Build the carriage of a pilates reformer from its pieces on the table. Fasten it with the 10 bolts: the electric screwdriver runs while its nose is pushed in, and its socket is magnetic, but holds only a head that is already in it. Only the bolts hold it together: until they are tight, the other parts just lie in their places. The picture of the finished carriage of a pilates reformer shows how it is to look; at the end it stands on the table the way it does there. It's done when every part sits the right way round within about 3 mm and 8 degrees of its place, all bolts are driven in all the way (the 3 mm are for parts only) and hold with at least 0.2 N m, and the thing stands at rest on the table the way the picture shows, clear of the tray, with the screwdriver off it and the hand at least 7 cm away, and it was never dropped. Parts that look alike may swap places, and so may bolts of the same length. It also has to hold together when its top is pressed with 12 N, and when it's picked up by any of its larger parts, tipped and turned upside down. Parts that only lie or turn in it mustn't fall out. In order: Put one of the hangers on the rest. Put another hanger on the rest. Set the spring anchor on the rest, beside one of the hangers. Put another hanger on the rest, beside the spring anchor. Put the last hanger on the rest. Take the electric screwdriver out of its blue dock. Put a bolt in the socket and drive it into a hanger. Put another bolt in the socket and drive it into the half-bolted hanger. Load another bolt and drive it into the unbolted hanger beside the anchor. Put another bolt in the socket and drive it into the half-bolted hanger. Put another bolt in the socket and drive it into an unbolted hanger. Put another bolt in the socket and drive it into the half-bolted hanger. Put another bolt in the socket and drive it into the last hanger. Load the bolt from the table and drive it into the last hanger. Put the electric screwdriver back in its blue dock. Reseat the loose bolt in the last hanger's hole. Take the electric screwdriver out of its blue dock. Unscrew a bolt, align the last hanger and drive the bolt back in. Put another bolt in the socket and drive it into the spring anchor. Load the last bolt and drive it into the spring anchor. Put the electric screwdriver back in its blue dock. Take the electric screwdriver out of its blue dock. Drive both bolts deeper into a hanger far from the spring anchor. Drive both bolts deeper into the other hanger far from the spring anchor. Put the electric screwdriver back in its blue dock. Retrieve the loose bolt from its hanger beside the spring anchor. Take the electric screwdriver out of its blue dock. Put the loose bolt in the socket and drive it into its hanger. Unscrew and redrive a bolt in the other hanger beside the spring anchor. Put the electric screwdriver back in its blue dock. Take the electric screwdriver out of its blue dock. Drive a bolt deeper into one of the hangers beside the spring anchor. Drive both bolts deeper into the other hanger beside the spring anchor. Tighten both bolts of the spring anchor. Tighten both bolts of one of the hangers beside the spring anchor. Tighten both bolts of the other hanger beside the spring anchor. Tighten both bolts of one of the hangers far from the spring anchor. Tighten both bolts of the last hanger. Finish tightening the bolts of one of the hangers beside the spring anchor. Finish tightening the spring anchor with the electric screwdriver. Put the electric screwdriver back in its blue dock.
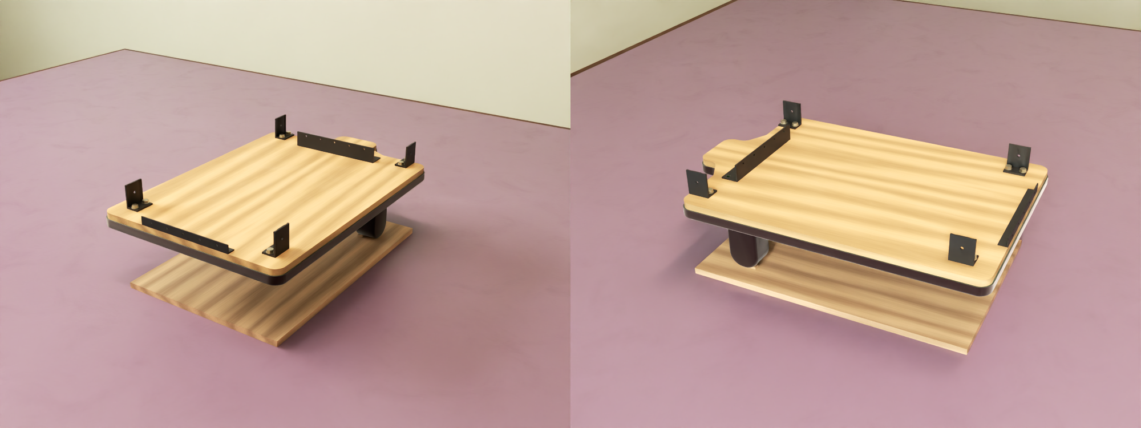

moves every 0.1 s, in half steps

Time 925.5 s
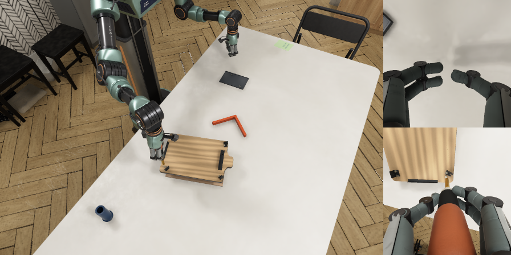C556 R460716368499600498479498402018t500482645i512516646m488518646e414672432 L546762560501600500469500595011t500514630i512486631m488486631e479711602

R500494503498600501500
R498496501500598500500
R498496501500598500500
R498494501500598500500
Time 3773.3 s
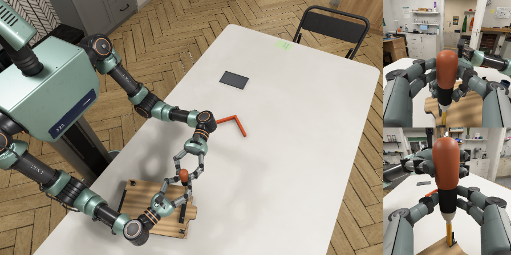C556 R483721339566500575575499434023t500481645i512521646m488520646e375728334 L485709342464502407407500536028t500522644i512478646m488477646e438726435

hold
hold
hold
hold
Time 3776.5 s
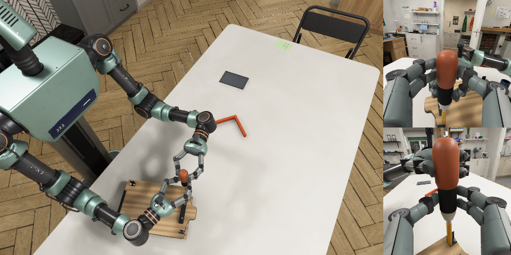C556 R483722339566500575575499434023t500481645i512521646m488520646e375728334 L485709341464502407407499536028t500522644i512478646m488478646e438726435

hold
Rt500531484
hold
hold
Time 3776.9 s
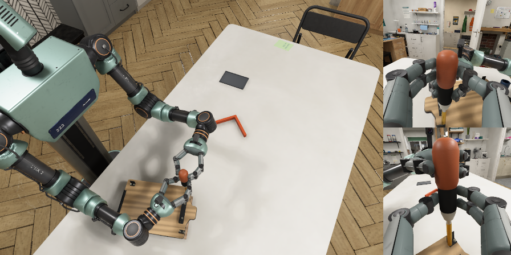C556 R483722339566500575575499434023t500481645i512521646m488520646e375728334 L485709341464502407407500536028t500522644i512478646m488478646e438726435

Rt500524489i500479492m500479492
R500496500500494500500t500509497i500493498m500493498 L498498501500494500500
R499496498500488500500t500499500i500501500m500501500 L497496502500488500500
R499496498500490500500t500498500i500502500m500502500
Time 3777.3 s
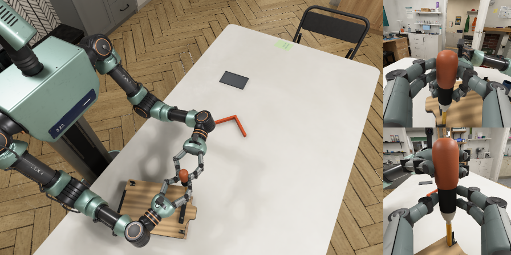C556 R483722339563500578578499437025t500479645i512521646m488521646e377726332 L485709342468502405405500532028t500522644i512478646m488478646e436727436

R498494501t500497500i500503500m500503500
R497494502t500497500i500504500m500504500 L498496501
Rt500491500i500507500m500507500 L498494501
R497498502t500492500
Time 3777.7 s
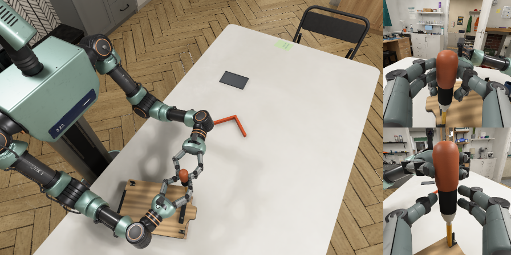C556 R483721339562500579579499438034t500474645i512526647m488526646e377726332 L485709342469502405405499531027t500522644i512478646m488477646e435727436

R498496501 L497492502
R498494501t500498500 L497490502
R498494501
R497494502 L498490501
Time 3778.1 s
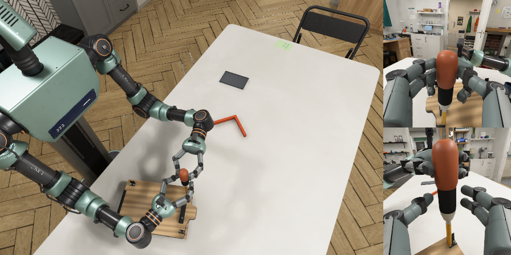C556 R483720339562500579579500438044t500469645i512530647m488529646e378726332 L485708342469502405405500531027t500522644i512478646m488477646e436727436

R498494501 L498492501
R498492501500502500500 L498492501500502500500
R496490501500506500500 L497492500500506500500
R494492502500508500500 L497490500500508500500
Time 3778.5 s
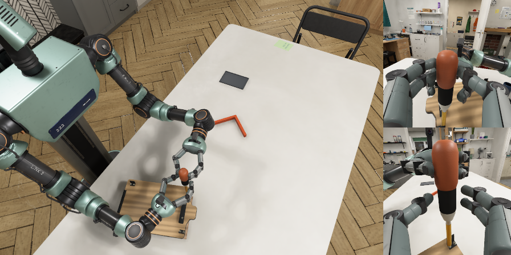C556 R483719339563500578578500437044t500469645i512530647m488530646e377726333 L485707342468502405405499532027t500522644i512478646m488477646e437727435

R496492501500508500500 L497490500500508500500
hold
R498496501
L498498501
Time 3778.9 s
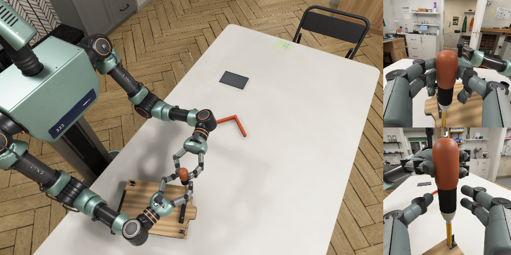C556 R483719339566500575575500434044t500469645i512530647m488530646e375728334 L485706341464502407407499536027t500522644i512478646m488477646e438725434

hold
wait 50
R500498500 L500498500
R504498499500502497500 L504498499
R510500497 L510498497
